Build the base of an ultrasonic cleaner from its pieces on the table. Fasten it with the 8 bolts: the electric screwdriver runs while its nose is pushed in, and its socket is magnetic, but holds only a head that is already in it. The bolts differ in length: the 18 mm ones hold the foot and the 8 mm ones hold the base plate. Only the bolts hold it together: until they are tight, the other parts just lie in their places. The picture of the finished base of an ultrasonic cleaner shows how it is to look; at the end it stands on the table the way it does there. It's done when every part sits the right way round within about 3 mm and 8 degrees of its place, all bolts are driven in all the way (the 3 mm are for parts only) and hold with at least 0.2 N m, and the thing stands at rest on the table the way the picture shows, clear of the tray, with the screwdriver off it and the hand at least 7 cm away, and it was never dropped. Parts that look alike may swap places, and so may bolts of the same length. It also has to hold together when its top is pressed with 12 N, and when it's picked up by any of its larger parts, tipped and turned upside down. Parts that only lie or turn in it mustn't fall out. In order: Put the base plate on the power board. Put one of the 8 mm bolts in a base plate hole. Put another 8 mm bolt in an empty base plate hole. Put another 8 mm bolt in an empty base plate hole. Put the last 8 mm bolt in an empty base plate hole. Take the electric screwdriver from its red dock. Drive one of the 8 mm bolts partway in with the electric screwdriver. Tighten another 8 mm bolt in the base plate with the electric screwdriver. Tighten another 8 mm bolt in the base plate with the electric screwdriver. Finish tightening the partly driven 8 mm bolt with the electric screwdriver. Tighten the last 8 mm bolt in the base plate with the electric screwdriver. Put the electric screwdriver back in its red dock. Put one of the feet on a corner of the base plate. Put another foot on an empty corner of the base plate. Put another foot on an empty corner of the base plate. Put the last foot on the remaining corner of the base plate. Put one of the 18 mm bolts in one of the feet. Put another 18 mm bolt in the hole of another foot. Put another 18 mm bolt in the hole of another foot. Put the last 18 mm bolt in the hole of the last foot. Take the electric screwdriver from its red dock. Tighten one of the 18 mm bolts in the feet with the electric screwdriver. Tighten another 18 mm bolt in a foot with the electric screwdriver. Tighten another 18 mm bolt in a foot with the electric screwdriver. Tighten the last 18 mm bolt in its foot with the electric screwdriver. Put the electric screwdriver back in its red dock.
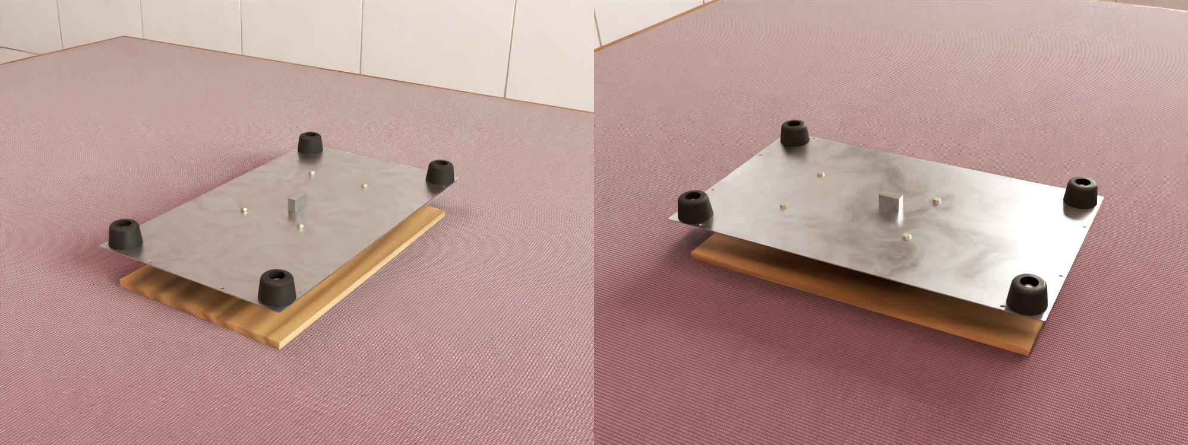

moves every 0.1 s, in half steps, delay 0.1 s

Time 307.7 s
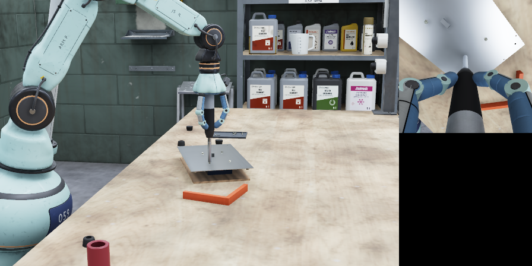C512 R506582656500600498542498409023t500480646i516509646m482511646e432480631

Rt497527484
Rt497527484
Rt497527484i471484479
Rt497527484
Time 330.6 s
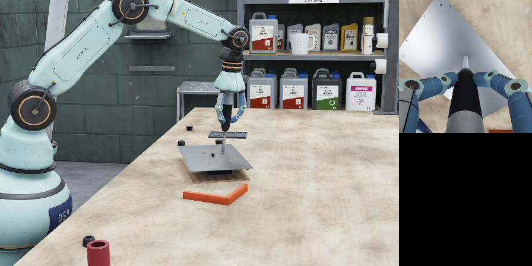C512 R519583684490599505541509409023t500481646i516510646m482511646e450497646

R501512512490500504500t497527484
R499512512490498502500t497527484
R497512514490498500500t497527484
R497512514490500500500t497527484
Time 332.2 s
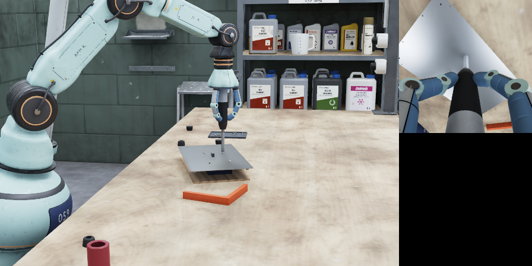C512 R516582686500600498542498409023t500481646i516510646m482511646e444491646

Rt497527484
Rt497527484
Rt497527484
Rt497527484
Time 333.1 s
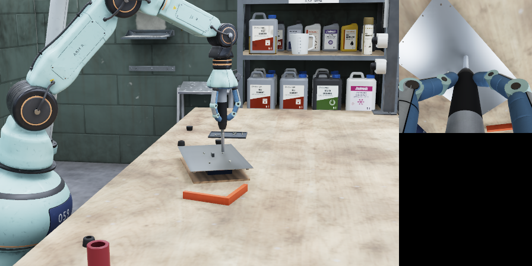C512 R516582686500600498542499409023t500481646i516510646m482511646e445492646

R520506497505500520500t497527484i472484479
R514508497503500514500t497527484
R504510500t497527484
R498512502t497526485i472484480
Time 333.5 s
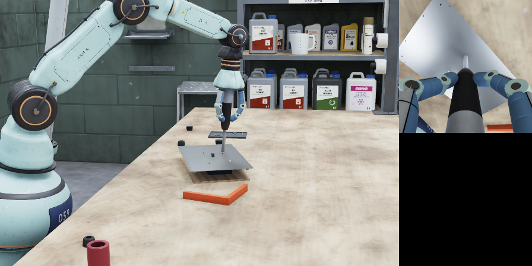C512 R519582685491600500542504409023t500481646i516510645m482511646e450497647

R496514504498500500500t497527484
R495512514488500497500t497527484
R489510523482500493500t497527484
R481510517487500485500t497527484
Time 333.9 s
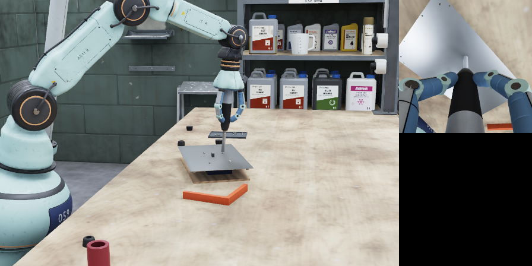C512 R518583687493600495542498409023t500481646i516510645m482511646e449497650

R474510505495498480500t497527484
R474508493507498480500t497527484
R481508485517500487500t497527484
R495508478522500499500t497526484
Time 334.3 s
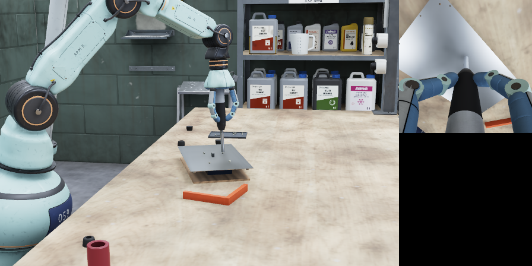C512 R514583687507600494542492410023t500481646i516510645m482511646e441488646

R507508478522500509500t497526484
R517508485517500517500t497527484
R520508493509498522500t497526485
R514504497t497526485
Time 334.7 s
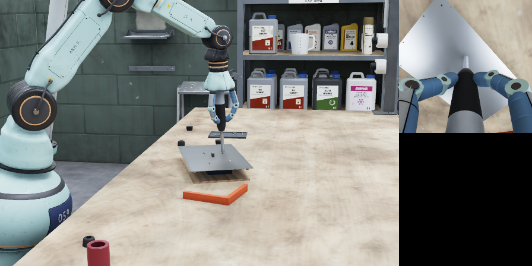C512 R516583683501600507542506409023t500481645i516510646m482511646e444490642

R504500502498500506500t497526485
R495500514488500499500t497527485
R493504520484500495500t497527484m534476470
R495504514488500497500t497527484
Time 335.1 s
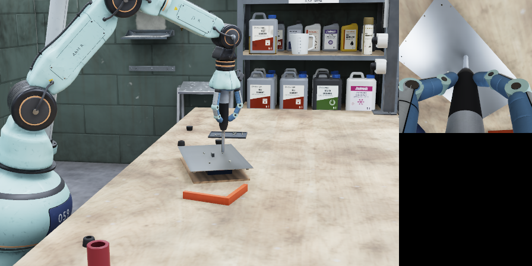C512 R517582685499600502542503409024t500481646i516510646m482511646e445491645

Rt497527485m534476471
Rt497527484
Rt497527485
Rt497527485
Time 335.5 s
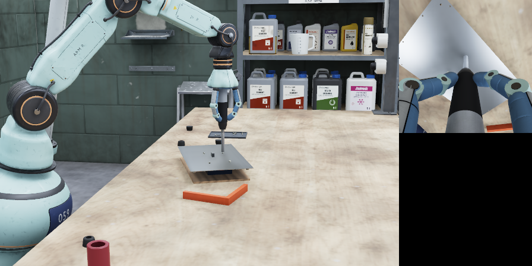C512 R516582686500600499542499409024t500481646i516510646m482511646e445491646

Rt497527485
Rt497527485
Rt497527484
Rt497527484
Rt497527484
Rt497527484
Rt497527484
R506504500502500508500t497527484
R516504497503500516500t497527484
R524506495503500522500t497527484m535476470
R524508495505500522500t497527484
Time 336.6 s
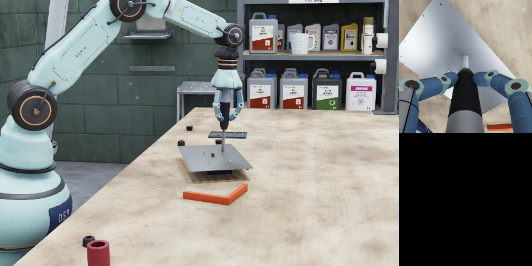C512 R519582685490600500542504409024t500481646i516510646m482511646e450497647

R516510497503500516500t497526485
R506512500t497527484m534477471
R500512500500500502500t497527484
R498514502t497527484
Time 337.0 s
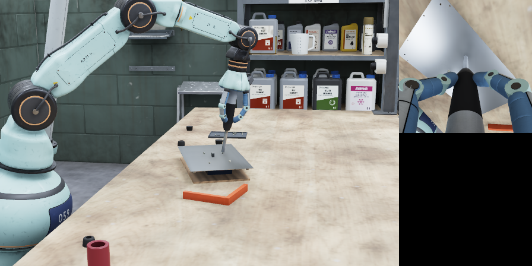C512 R521583685484599502541509409024t500481646i516510645m482511646e454502648

R496512508492500500500t497527484m534476470
R495510518484500499500t497527484m534477471
R493510524480498495500t497526485
R487510523480498491500t497527484
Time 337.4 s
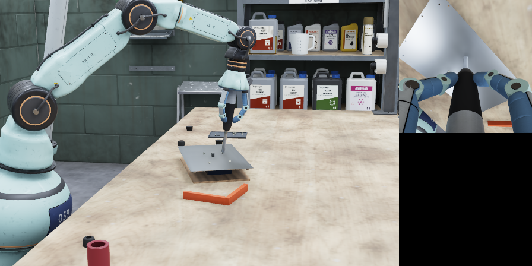C512 R520583688486599491542497409023t500481646i516510645m482511646e454503652

R483510519483498487500t497527484
R479510515487498483500t497527484
R474510509493498480500t497527484
R472510503499498478500t497527485
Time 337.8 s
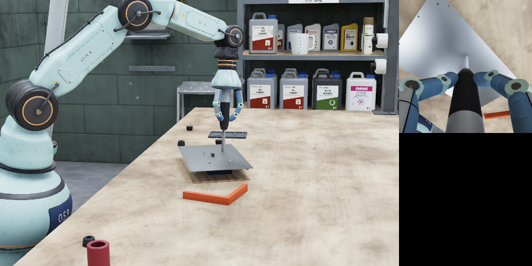C512 R517583690498598483542485411023t500481645i516510645m482511646e448498654

R474508495505498480500t497526485
R477508489511498481500t497526485m534476471
R486504491509500488500t497526485
R494500496506500496500t497526485
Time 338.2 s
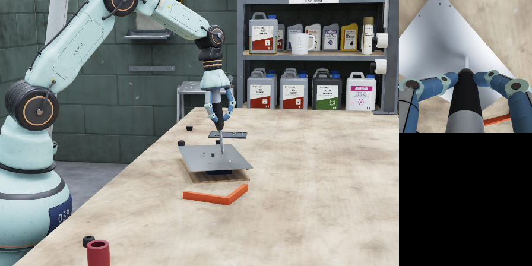C512 R513583689513598487541483410023t500481646i516510646m482511646e440489649

R504498498506500506500t497527485
R514498491513500513500t497526485
R519500485515500517500t497526485
R519502485515500517500t497526485
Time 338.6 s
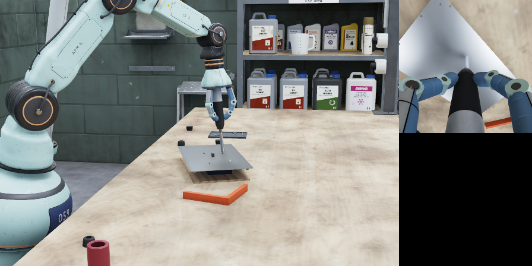C512 R515582687505600494542492409023t500481646i516510646m482511646e442490647

R514504489513500513500t497527485
Rt497527485
Rt497526485
Rt497527485
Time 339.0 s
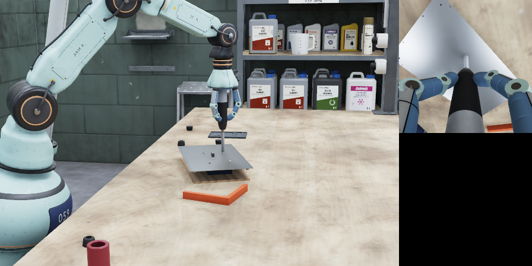C512 R516582686500600499542499409023t500481646i516510646m482511646e444491646

Rt497527485
Rt497527485
Rt497527484
Rt497527484
Rt497527485
Rt497527485
Rt497527485
Rt497527484
Rt497527484
Rt497527485
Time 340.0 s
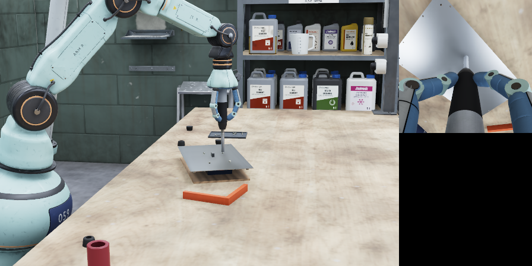C512 R516582686500600499542499409023t500481646i516510646m482511646e444491646

Rt497527485
R490504502500500494500t497527485
R478504505497500484500t497527484
R472504505497500480500t497527484
R474506505497500480500t497527484
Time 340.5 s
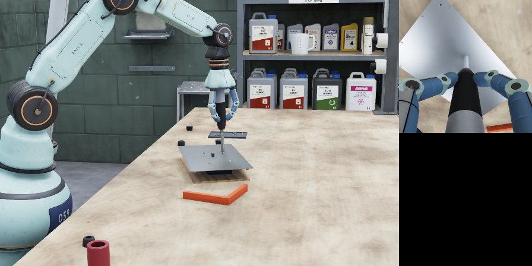C512 R514582686508600497542494409024t500481646i516510646m482511646e439487645

R484508503497500488500t497526485
R494510502t497527485
R500512500t497527485
R502514500502500502500t497527485
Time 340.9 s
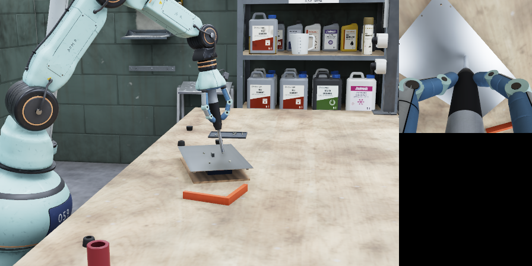C512 R511583687516599495541489410023t500481646i516510646m482511646e436485644

R502512492510498502500t497527484
R503508482518498503500t497526484
R509508478522498509500t497526485
R513510477521498513500t497526485
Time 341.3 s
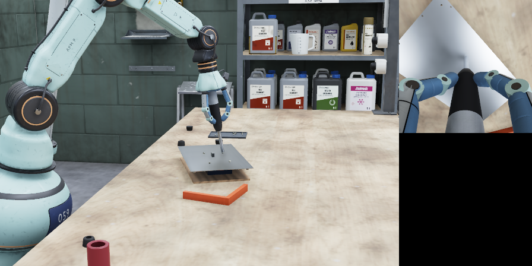C512 R512583684515599504542497409023t500481646i516510646m482511646e436483640

R519510483517498517500t497526485
R522510489513498521500t497526485
R524510495507498524500t497526485
R524512501499498524500t497526484
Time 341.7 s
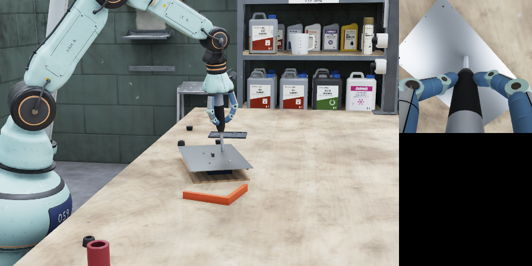C512 R515583681503599515543512410023t500481646i517510645m482511646e442488639

R522512507493498522500t497526485
R521512511491498520500t497526485
R512508509493500514500t497526485m535476470
R502502504494500504500t497527485m534476471
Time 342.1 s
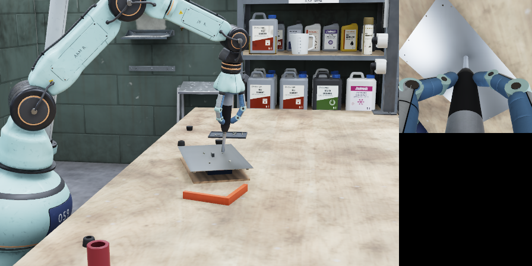C512 R520583682488599511541515410023t500481646i516510645m482511646e451496643

R490500506494500494500t497527484
R485498513489500488500t497526485m535476470
R481500517485500485500t498527484
R481502519485500485500t498527485m534476471
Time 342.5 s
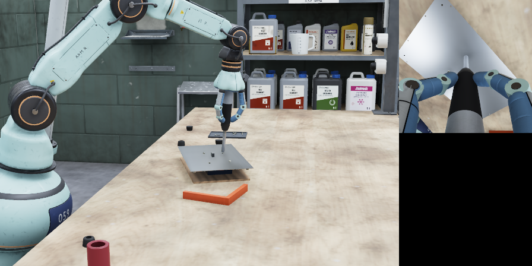C512 R518582684494600505542507409024t500481646i516510646m482511646e447493645

R487504513490500490500t497527484
Rt497527484
Rt497527484
Rt497527484
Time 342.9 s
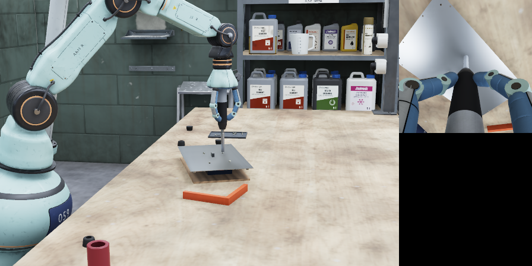C512 R516582686500600499542499409024t500481646i516510646m482511646e444491646

Rt497527484
Rt497527484
Rt497527484
Rt497527484
Rt497527484
Rt497527484
Rt497527484m534477471
Rt497527484
Rt497527484
R500502500t497527484
R502500500t497527484
R504500500t497527484
R502500502t497527484
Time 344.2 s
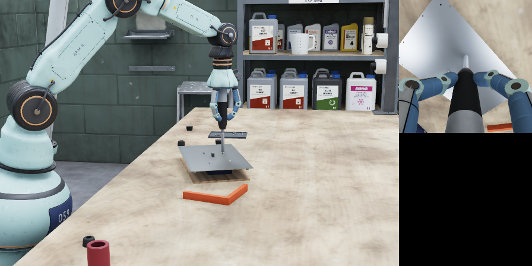C512 R516582686500600499542499409024t500481646i516510646m482511646e445492646

R500500504t497527484
R498500504t497527484
R496500502t497527484
R494500502t497527485
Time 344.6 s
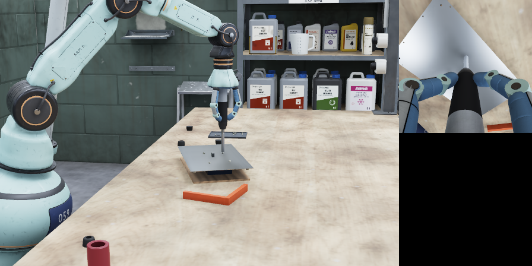C512 R516582686499600498542499409024t500481646i516510646m482511646e445492646

R494500500t497527485
R496500498t497527485
R498502496t497527485
R500502496t497527484m534476470
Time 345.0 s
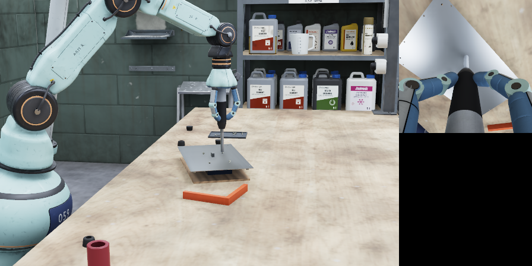C512 R516581686500600498542498409024t500481646i517510646m482511646e444491646

R500502496t497527484m535476469
R502502496t497527484
R504502498t498527484
R504502500t498526485
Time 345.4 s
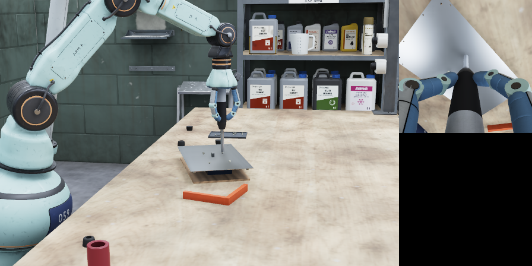C512 R516581685500600499542499409023t500480646i517509646m482511646e444491645

R504502500t498526485
R504502502t498527484
R508502502500500506500t498527484
R516506499503500516500t498527484m534477471
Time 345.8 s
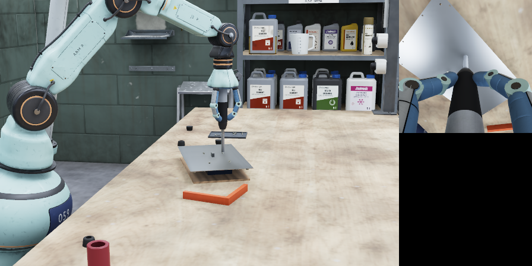C512 R517582685499600499542500409024t500481646i516510646m482510646e446492646

R516508499503500518500t498527484
R508510498t498527484
R500510500t498527484m534476470
R496512500t498527484
